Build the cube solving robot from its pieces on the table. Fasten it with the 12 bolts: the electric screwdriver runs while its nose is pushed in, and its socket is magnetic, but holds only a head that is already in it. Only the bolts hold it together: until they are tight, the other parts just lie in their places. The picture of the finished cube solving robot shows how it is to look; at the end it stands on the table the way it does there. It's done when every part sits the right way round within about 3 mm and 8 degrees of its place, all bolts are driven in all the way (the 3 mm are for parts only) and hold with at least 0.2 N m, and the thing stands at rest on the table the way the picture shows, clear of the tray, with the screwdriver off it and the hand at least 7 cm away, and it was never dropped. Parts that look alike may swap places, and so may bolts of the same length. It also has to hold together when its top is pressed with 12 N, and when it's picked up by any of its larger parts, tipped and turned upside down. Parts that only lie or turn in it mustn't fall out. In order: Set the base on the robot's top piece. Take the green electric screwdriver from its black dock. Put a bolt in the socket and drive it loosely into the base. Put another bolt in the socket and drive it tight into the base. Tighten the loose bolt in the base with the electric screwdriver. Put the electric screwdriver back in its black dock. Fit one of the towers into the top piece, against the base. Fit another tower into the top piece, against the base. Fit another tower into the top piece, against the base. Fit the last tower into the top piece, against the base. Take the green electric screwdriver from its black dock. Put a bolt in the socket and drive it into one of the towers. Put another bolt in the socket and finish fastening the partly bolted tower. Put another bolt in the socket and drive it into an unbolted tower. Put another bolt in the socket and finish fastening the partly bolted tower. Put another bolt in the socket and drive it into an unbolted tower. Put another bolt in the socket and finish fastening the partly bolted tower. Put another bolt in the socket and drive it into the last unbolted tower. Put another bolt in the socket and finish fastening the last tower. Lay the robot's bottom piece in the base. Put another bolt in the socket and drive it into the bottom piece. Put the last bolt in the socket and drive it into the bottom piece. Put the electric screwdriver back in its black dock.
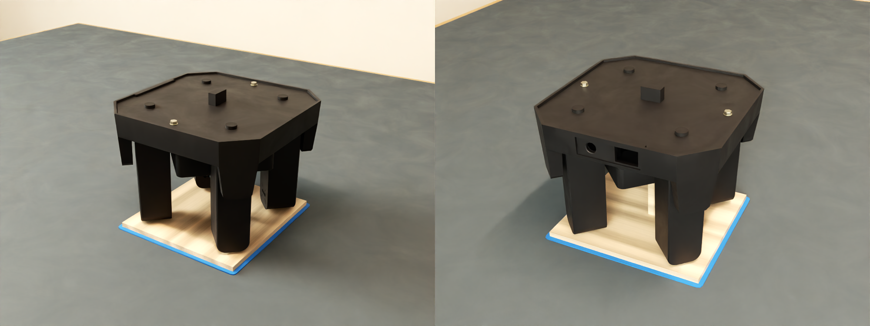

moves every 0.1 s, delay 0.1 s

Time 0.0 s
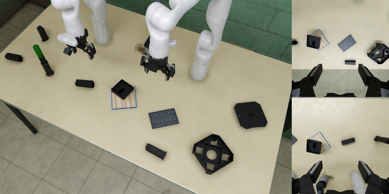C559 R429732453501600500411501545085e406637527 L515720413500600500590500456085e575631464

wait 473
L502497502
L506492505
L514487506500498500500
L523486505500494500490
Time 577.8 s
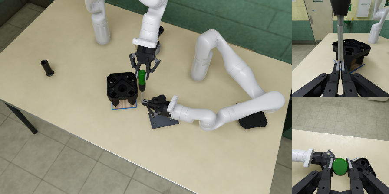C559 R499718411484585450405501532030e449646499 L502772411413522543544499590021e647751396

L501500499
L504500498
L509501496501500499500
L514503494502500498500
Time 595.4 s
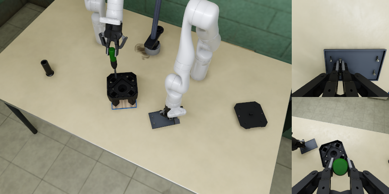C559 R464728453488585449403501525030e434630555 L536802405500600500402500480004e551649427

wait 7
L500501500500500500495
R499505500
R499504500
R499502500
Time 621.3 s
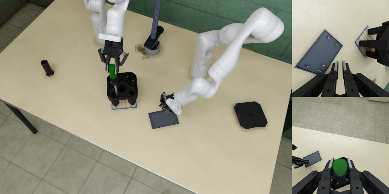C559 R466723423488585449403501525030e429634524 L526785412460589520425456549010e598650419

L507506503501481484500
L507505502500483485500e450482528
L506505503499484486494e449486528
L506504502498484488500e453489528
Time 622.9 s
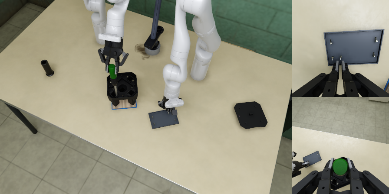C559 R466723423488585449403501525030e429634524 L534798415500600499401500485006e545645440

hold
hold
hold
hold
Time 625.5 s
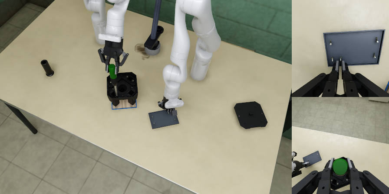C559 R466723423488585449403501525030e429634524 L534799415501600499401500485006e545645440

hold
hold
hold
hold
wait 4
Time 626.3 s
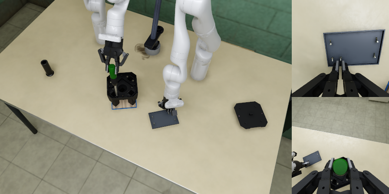C559 R466723423488585449403501525030e429634524 L534799415501600499401500485006e545645440

hold
hold
hold
hold
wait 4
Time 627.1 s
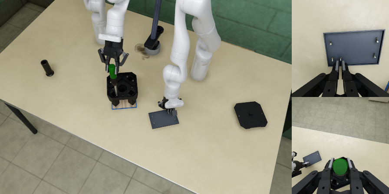C559 R466723423488585449403501525030e429634524 L534799415501600499401500485006e545645440

hold
hold
hold
hold
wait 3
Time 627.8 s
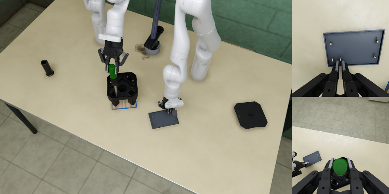C559 R466723423488585449403501525030e429634524 L534799415501600499401500485006e545645440

hold
hold
hold
hold
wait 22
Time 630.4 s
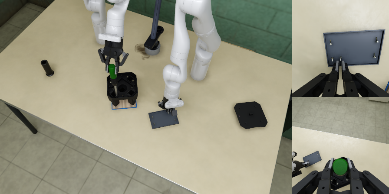C559 R466723423488585449403501525030e429634524 L534799415501600499401500485006e545645440

hold
hold
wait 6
R501500500 L499501501500497500500
R501501500 L499502501500495500500
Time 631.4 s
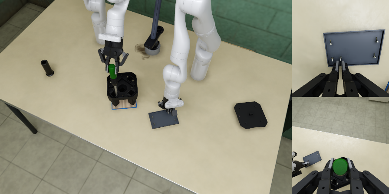C559 R466723423488585449403501525030e429634524 L534799415500600499401500484006e545645440

R500502500 L500503501500496500500
R500502499 L500504500
R500503499
R500504500 L500502500
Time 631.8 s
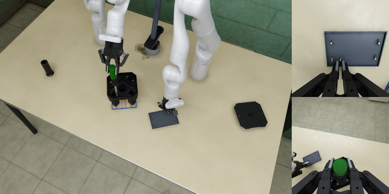C559 R466724423488585449403501525030e429634523 L534800415501600500402500480006e543646439

R500503500 L500502499
R500502500
hold
hold
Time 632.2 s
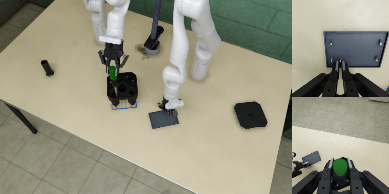C559 R466726423488585449403501525030e429634523 L534801415501600500402500480006e543646438

hold
hold
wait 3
R500501500
R500504500
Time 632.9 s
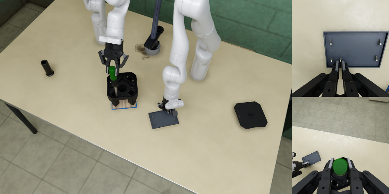C559 R466726423488585449403501525030e429634523 L534801415500600499402500480006e543646438

R500506500
R500507500
R499508501
R499507500
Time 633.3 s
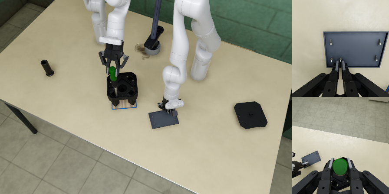C559 R466727423488585449403501525030e429635523 L534801415500600499402500480006e543646438

hold
R500506500
hold
R500507500
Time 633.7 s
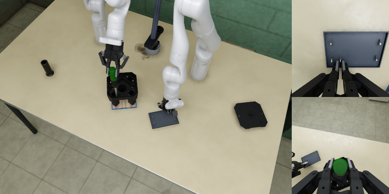C559 R466727423487585449403501525030e429635522 L534801415500600499402500480006e543646438

R499507500
hold
R499507500
hold
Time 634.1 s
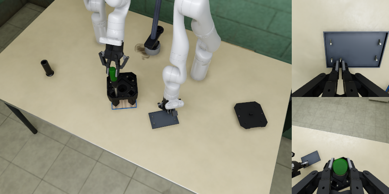C559 R466727423488585449403501525030e429635522 L534801415500600499402500480006e543646438

R500507500
hold
R500508500
hold
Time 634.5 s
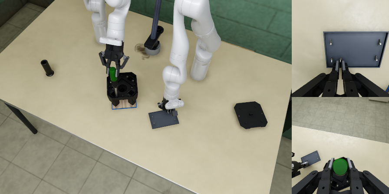C559 R466728423487585449403501525030e430635522 L534801415500600499402500480006e543646438

hold
hold
hold
hold
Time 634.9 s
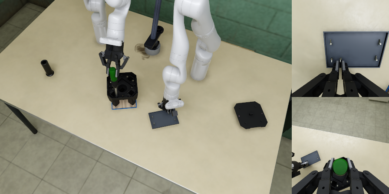C559 R466728423487585449403501525030e430635522 L534801415500600499402500480006e543646438

hold
hold
R499507500
hold
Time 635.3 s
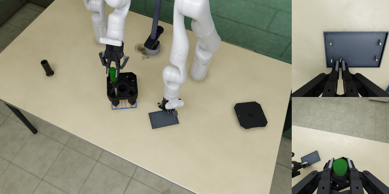C559 R466728423487585449403501525030e429635522 L534801415500600499402500480006e543646438

R499508500
hold
hold
hold
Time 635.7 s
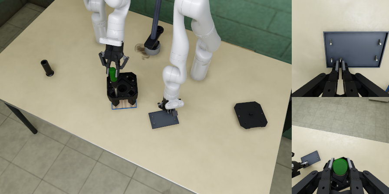C559 R466728423488585449403501525030e429635522 L534801415500600499402500480006e543646438

hold
hold
hold
hold
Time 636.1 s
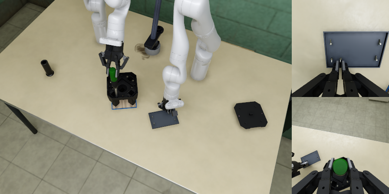C559 R466728423488585449403501525030e429635522 L534801415500600499402500480006e543646438

hold
hold
hold
R500507500
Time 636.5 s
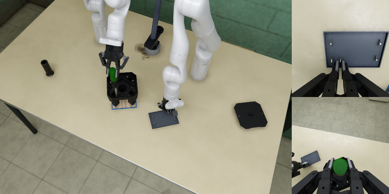C559 R466728423488585449403501525030e429635522 L534801415500600499402500480006e543646438

R500508500
hold
hold
hold
hold
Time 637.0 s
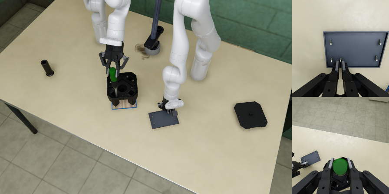C559 R466728423487585449403501525030e430635522 L534801415500600499402500480006e543646438

hold
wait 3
Re504499501
hold
hold
